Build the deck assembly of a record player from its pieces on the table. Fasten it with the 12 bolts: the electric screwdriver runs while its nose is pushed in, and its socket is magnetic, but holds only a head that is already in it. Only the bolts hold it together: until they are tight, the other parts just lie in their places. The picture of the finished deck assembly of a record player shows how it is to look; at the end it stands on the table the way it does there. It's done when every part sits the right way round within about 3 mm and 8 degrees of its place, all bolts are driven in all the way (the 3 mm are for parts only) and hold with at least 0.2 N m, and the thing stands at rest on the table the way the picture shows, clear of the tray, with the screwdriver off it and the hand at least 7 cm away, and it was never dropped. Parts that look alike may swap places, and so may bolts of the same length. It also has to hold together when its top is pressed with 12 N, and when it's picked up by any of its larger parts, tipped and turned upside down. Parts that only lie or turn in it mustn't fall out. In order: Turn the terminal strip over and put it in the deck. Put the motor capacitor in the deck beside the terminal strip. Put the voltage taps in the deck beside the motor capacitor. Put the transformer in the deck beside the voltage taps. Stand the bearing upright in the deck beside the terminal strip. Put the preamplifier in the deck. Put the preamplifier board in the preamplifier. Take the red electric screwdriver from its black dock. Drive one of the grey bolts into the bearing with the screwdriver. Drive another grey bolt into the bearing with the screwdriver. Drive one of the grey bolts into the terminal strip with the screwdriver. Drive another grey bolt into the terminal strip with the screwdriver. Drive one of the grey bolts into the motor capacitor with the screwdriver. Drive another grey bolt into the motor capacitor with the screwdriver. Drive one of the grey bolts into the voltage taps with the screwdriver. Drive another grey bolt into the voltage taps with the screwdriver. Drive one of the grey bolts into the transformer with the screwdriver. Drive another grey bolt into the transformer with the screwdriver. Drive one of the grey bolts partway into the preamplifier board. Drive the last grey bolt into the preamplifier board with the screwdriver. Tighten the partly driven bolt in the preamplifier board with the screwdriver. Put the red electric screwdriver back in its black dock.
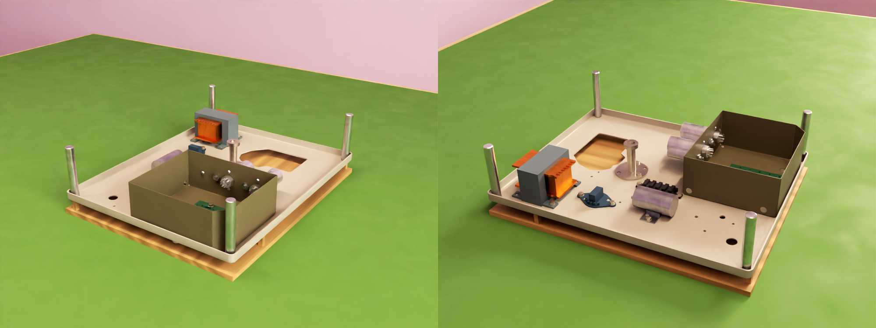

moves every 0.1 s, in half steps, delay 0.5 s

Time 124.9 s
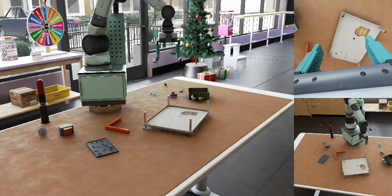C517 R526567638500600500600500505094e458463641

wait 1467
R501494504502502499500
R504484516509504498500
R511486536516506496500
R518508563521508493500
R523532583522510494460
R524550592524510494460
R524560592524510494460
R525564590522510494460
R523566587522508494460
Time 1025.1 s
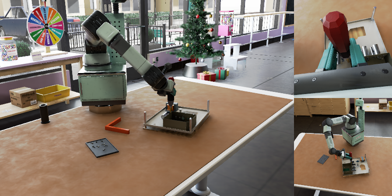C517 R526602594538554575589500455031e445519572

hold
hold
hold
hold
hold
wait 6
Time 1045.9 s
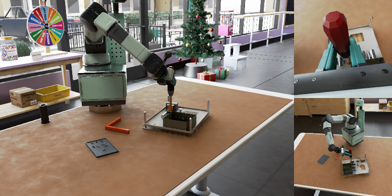C517 R526589594538555574589500454031e442510575

R450480455490534514500
R445486452490536512500e449452536
R440492446492536508500
R436496441490538507500
R432498438492538506500
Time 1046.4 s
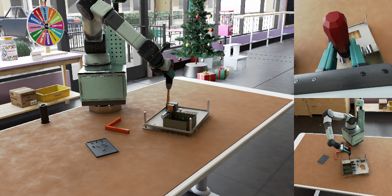C517 R524579591544563564581503441031e438496583

R429502435493538504500
R426506432493538502500
R422508431494538500500
R422508431495538496500
R418508428495540495500
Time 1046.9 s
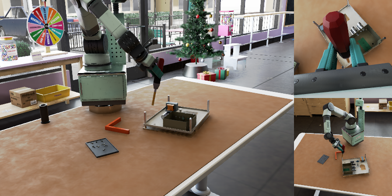C517 R509576578555573541557504418031e425484592

R417510431496538493500
R415512433496538491500e428520505
R413516432497538489500
R410520434499536487500
R410524436500536485500
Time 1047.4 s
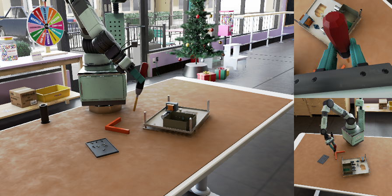C517 R490578561564575516526499403031e413480598

R409530438498536483500
R417536448499534481500
R422542458500532479500
R445540472498526483500
R466536487499518487500
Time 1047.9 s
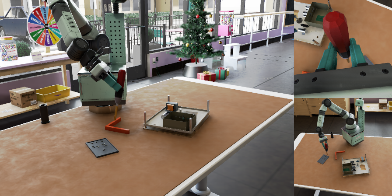C517 R467582543572569491491496400031e394485599

R487524496e462544504
hold
R500498500501500498500
hold
hold
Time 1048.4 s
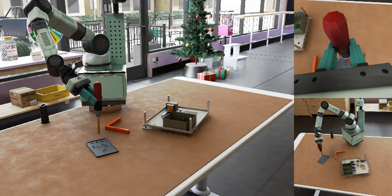C517 R447592531576557469463499407031e372502600

hold
hold
hold
hold
hold
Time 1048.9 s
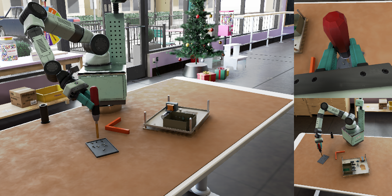C517 R445595530577555466459500409031e367508601

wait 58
R500502500
R500510500
R500520500
R498528499
R498530499
R500524500
R500518500
R500512500
R498510499
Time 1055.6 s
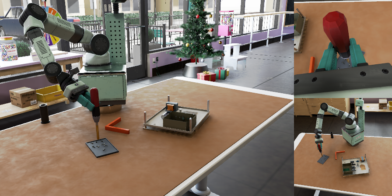C517 R445597530577555466459501409031e367510600

R500506500
R500506500
R500504500
hold
R498502499
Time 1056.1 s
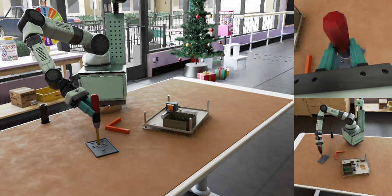C517 R445604530577555466459500409031e365516598

hold
R498502501498492501500
R497502503498484501500
R497502503499474502500
R495502503500468500500
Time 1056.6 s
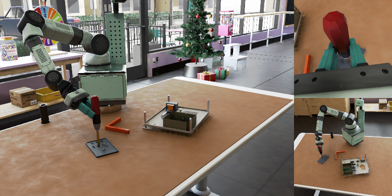C517 R445605530577554466459501409031e365517598

R495502505500466500500
R494502507499466502500
R496502507499464502500
R496502505499464502500
R496502505499464502500
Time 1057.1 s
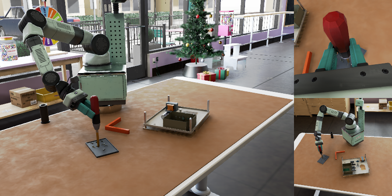C517 R445605531580554474469500405031e368515595

R494502507499464502500
R494502507500466500500
R494502507500464500500
R496502505499464502500
R496502505499464502500
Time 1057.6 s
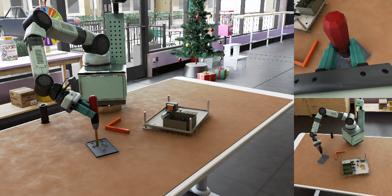C517 R443605532584554500500500400031e376517588

R496502505500464500500
R496502505500466500500
R496502505500466500500
R496502507500464500500
R496502507500464500500
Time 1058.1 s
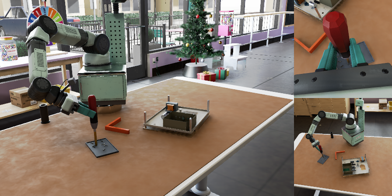C517 R442605533580554527532500405031e384523581

R496502505499466502500
R497502503500472500500
R497502503500480500500
hold
hold
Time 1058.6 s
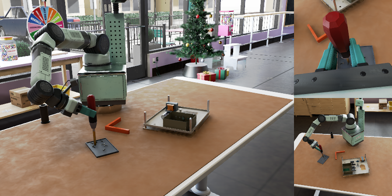C517 R440605535568554550560499420031e393530574

R500498500
R500496500
R502494501
R504488501499500502500
R508482502499498504500
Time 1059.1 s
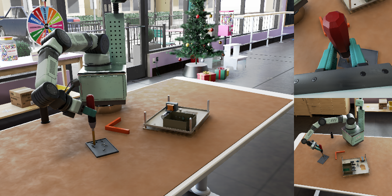C517 R440605536555554563575499434031e400536571

R513480506497496510500
R528484512494492521500
R539490515490490528500
R549498520489488532500
R548504522488488534500e555450505
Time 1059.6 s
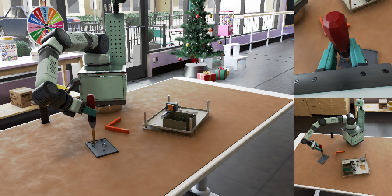C517 R440604536555555563575500434031e400535571

R550506522490486535500
R550508522490486535500
R549514524490486535500
R546516523491488533500
R545520525490488535500
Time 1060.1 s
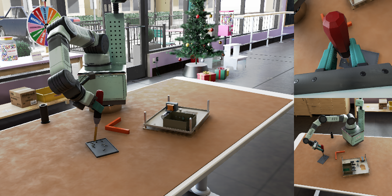C517 R448602539538568562579511439031e409522572

R543524524490486535500
R541528524492486535500
R537530523492488535500
R539532525492486535500
R535534524494486536500
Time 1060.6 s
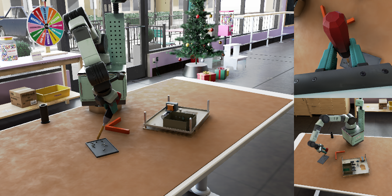C517 R460605545507581559579531447031e427513573

R531538523494486536500
R525540522494488536500
R520540518494488536500
R513538514495488532500
R504532507496490524500
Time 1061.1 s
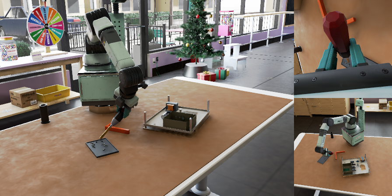C517 R471613551475582551572552453031e449515575

R497524503498494514500
R498512499500498506500
hold
R500498500
hold
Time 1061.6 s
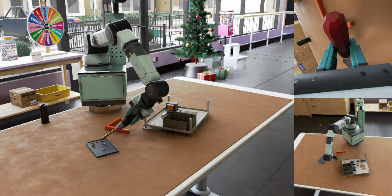C517 R477623556445571543558570458031e469528578

hold
R501498498499500502500
hold
hold
hold
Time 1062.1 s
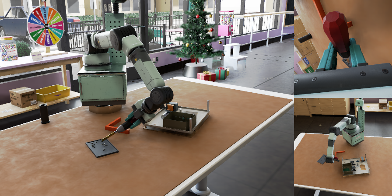C517 R477626557439568541554573459031e472533579

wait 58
R500498500498502499500
R500498500491506495500
R501500498482508491500e480460499
R499498496478510488500
R499498496478510488500
R499498496478512488500
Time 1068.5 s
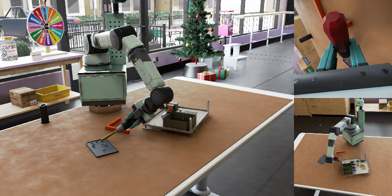C517 R477626556439568541554573458031e472533579

R499500498478510488500
R499498498478510488500
R501498498480510490500
R501498498487508494500
hold
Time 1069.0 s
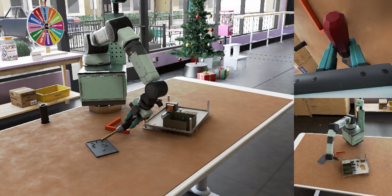C517 R476627556449579533556560443031e468524579

hold
hold
hold
hold
hold
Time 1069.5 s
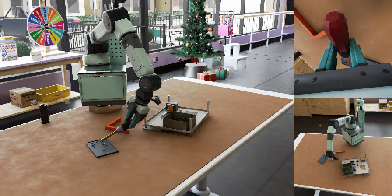C517 R476627555458588524555545430031e465514581

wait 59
R499498498
R495500495
R488502492
R484504491
R482504491
R486504492
R488502492
R490502493
R491502493
